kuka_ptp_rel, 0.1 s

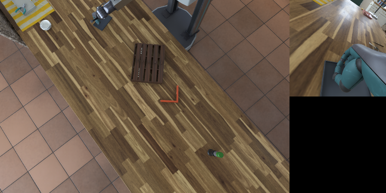R joints 11 73 157 -35 -65 100, 686 -210 10, 17 7 -98, -8 -99 -9, 0, tips 18 42 102, 20 54 102, 7 33 76, -8 30 69, -17 31 62. Torso joints 663. Base. Camera 926 781 1434, -11 -17 -98, -79 61 -2

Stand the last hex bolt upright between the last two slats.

PTP_REL {A1 -0.16, A2 0.03, A3 -1.0, A4 -0.01, A5 -0.10, A6 0.12}
